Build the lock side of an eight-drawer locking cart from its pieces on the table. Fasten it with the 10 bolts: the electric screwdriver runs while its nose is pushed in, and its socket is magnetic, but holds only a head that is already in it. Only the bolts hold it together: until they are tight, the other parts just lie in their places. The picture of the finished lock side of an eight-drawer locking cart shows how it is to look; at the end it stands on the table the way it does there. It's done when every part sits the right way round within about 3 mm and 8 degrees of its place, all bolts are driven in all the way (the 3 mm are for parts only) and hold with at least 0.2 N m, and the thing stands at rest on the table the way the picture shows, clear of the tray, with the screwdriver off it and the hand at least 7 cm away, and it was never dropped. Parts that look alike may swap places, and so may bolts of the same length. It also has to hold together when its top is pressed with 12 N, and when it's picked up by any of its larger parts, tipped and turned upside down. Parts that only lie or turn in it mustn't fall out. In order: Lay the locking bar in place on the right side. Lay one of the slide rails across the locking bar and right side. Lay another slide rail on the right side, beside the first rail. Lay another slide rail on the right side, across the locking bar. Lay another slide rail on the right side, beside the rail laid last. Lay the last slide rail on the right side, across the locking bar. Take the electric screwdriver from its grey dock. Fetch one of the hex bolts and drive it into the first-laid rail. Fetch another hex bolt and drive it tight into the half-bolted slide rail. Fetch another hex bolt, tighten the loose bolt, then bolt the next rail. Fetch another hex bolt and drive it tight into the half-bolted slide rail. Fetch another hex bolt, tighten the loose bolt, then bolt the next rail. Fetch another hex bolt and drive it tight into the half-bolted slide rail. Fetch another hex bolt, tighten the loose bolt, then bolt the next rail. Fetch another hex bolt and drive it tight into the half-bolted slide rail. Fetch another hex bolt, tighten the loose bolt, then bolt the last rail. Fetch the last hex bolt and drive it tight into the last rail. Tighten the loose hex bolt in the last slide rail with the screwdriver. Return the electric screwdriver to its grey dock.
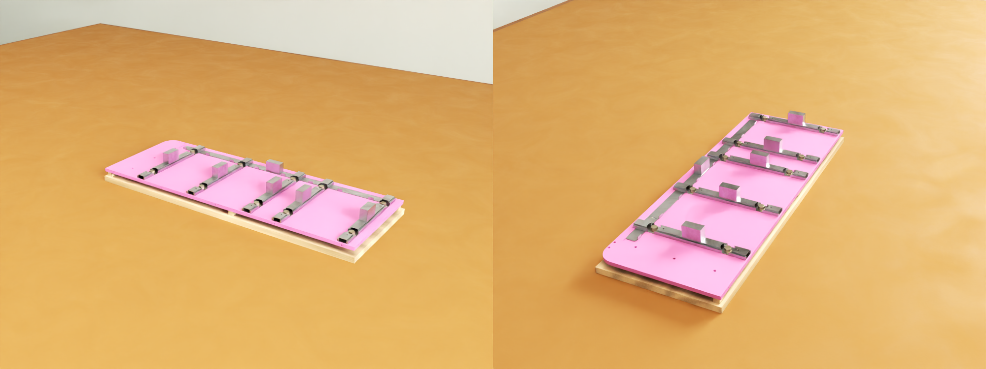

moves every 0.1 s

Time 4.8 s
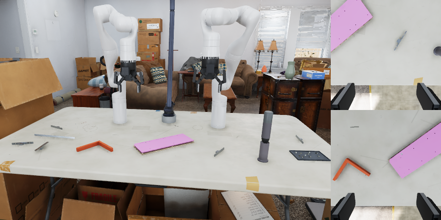C516 R453563548500600500599500486086e414466614 L547558522500600500599500486085e604473577

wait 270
R498501500500501500500
R494503501500502500500
R487506503500505500460
R479509505500509500460
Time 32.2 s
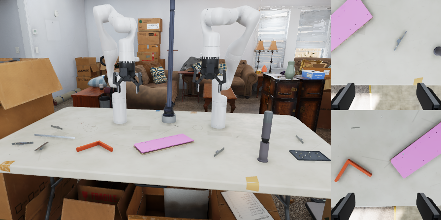C516 R450565549500600500599500483085e414465615 L547558522500600500599500486085e604473577

R469512507500514500460
R461515510500517500460
R455518512500519500476
R453520514500521500500
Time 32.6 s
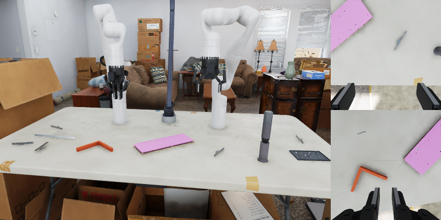C516 R435571553500600500592500461020e412464622 L547558522500600500599500486085e604473577

R452522514500521500500
R453522514500521500500
R453523514500521500500
R454522513499521500500
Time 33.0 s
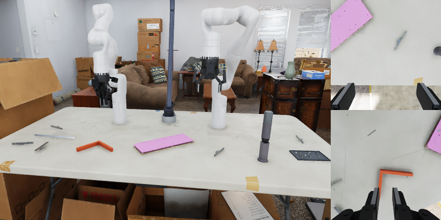C516 R418579559500600500578500437020e410463627 L547558522500600500599500486085e604473577

R452523513499521500500
R451524513500521500500
R451524513500521500500
R451523512500521501500
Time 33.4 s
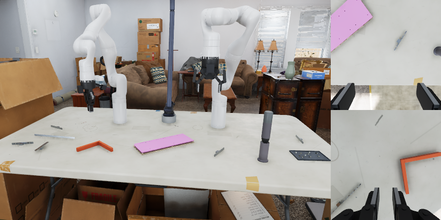C516 R395590565500600500552500415020e405463627 L547558522500600500599500486085e604473577

R451524512500521501500
R452525512500521500500
R453526512500521500500
R454525511500520501500
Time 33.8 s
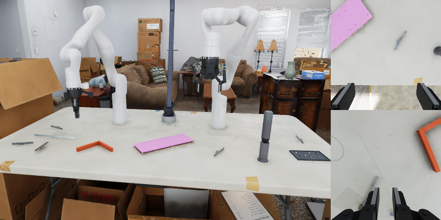C516 R375601571500600500524500403020e396466622 L547558522500600500599500486085e604473577

R455526511500519501500
R456526510499519501500
R460526510499518501500
R465524508500515501500
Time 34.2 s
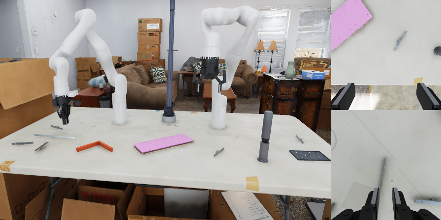C516 R358612576500600500496500400020e385472617 L547558522500600500599500486085e604473577

R472523507500512500500
R477523506500510500500
R485522505500507500500
R493518502
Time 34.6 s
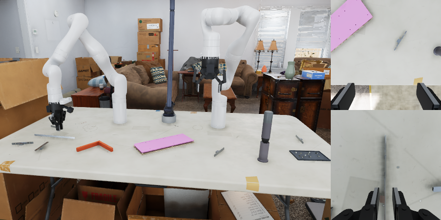C516 R348622579500600501481501402020e376478612 L547558522500600500599500486085e604473577

R498511500
hold
hold
hold
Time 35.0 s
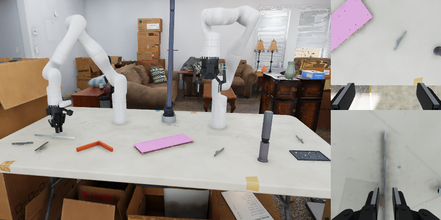C516 R347625579500600500481500402020e374479611 L547558522500600500599500486085e604473577

R500500500
hold
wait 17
R500503500
R501508500
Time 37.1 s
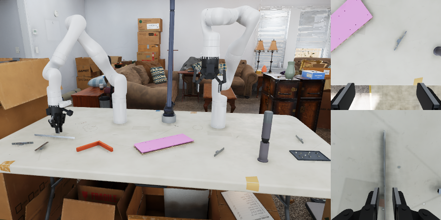C516 R347625579500600500481500402020e374479611 L547558522500600500599500486085e604473577

R501514500
R501517500
R501515500
R501511500
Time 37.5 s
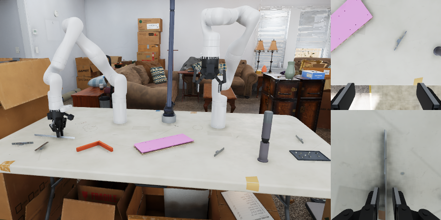C516 R348632579500600500481500402020e371483608 L547558522500600500599500486085e604473577

hold
R500502501
hold
hold
R500500500500500500480
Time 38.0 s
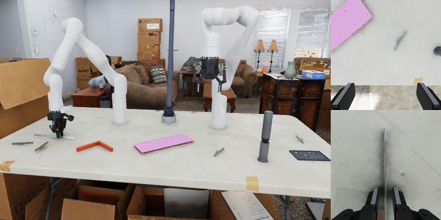C516 R348632579500600500481500402020e370483607 L547558522500600500599500486085e604473577

hold
hold
hold
hold
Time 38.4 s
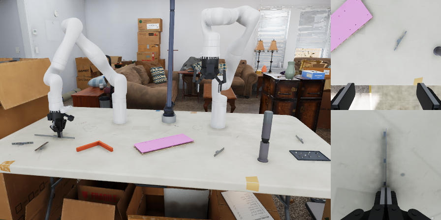C516 R348633579500600500481500402000e370483607 L547558522500600500599500486085e604473577

hold
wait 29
R500498500 L499500500500499500500
R500493500 L498501500501497501500
R501486499 L495503501502493502500
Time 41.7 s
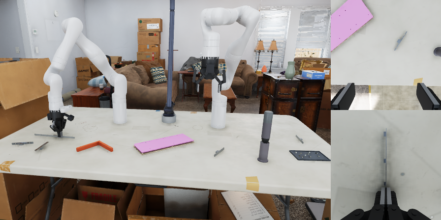C516 R348632579500600500481500402000e371483608 L547558522500600500599500487085e603473577

R504478498499502500500 L493506503503488503500
R512473496499505498500 L489507504503483504460
R523473494499510497500e524483510 L486509505505478506460
R534478491498514495500 L484510506506476506460
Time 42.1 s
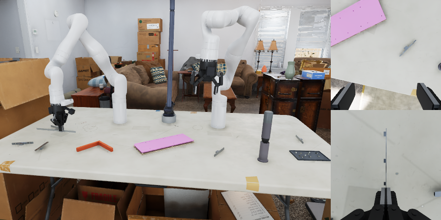C516 R353621577502600499474499403000e378477612 L543560524493600505599506512085e603473576

R541482489498517495500 L484511506507475506500
R545485489498519494500 L484510507508475505460
R547487488498519493500 L485510506509475505476
R547489489498520492500 L484509506509475505500
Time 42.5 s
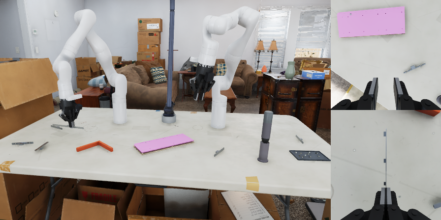C516 R371615572509599494449500414000e388471615 L536565526483598512588509547024e602474574

R548490487498520492500 L485510506510475504500
R548490486499519492500 L484510507511476504500
R548491486500519492500 L485511507511476504500
R548491487500519492500 L484510506511476503500
